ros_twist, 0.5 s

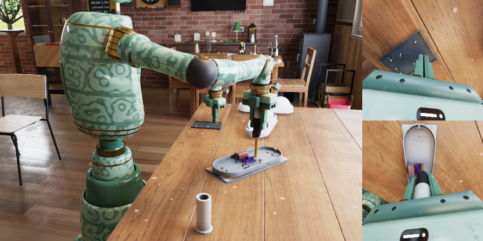R 510 -367 160, 0 0 -100, 49 -87 0, 30. L 529 69 40, 3 1 -100, 24 -97 0, 2. Base. Camera -52 -1305 542, 26 91 -32, 96 -29 -2

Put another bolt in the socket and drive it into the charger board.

right_twist: {linear: {x: -0.003, y: 0.007, z: 0.016}, angular: {x: 0.03, y: -0.03, z: 0.02}}
right_gripper: {position: 0.000}
left_twist: {linear: {x: -0.007, y: -0.022, z: 0.004}, angular: {x: -0.07, y: 0.08, z: 0.12}}
left_gripper: {position: 0.000}
cmd_vel: {linear: {x: 0.000, y: 0.000}, angular: {z: 0.000}}
